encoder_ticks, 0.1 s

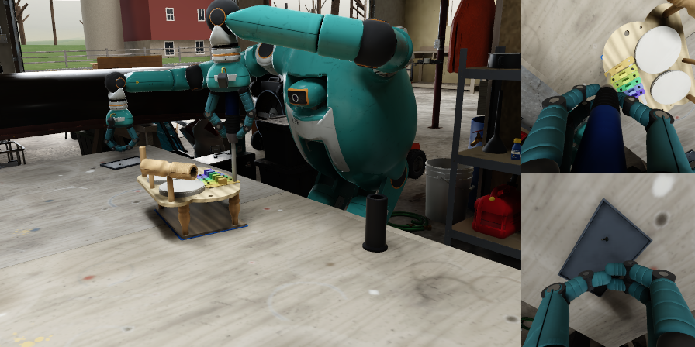R joints 51 74 -21 73 -105 92 -136, 509 -530 42, 0 -1 -100, 76 -65 1, 0, tips 0 -5 128, 12 4 129, -12 5 130. L joints 102 59 -60 89 -85 103 9, 538 182 206, -4 0 -100, 70 -71 -3, 17, tips 0 18 145, 12 -18 146, -12 -14 147. Torso joints 417. Base. Camera 1105 1008 383, -59 -76 -26, -79 62 -3
2630,2891,1805,2877,855,3092,506,0,0,-5,128,12,4,129,-12,5,130,3210,2715,1369,3065,1077,3216,2148,17,0,18,145,12,-18,146,-12,-14,147,417,0,0,2048

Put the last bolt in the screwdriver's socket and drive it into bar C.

2635,2886,1812,2885,848,3106,715,0,0,-4,127,12,5,129,-12,3,129,3210,2715,1369,3064,1077,3217,2148,2,0,-8,131,12,9,133,-12,0,142,417,0,0,2048
